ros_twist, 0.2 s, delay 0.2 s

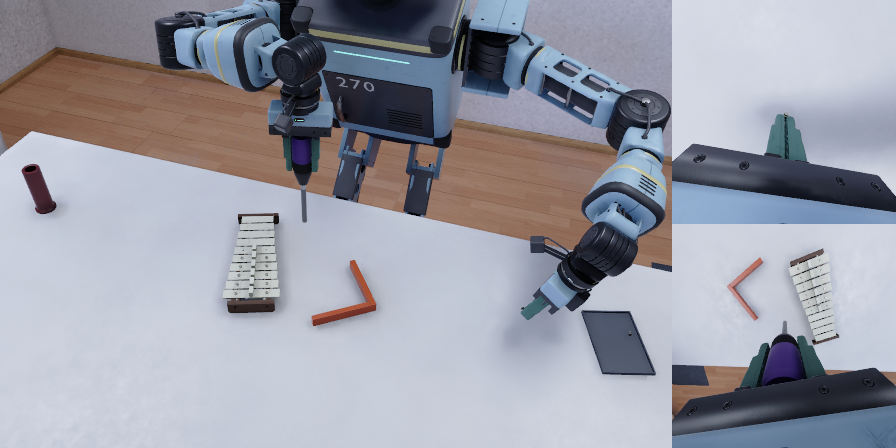R 495 -34 268, 5 1 -100, 26 -96 1, 37. L 527 432 60, 0 -41 -91, -92 36 -16, 2. Base. Camera 1372 341 965, -70 -25 -67, -33 94 0

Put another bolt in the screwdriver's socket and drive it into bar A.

right_twist: {linear: {x: 0.000, y: 0.000, z: 0.000}, angular: {x: 0.00, y: 0.00, z: 0.00}}
right_gripper: {position: 0.001}
left_twist: {linear: {x: -0.019, y: -0.243, z: 0.013}, angular: {x: -0.51, y: 0.14, z: 0.20}}
left_gripper: {position: 0.000}
cmd_vel: {linear: {x: 0.000, y: 0.000}, angular: {z: 0.00}}
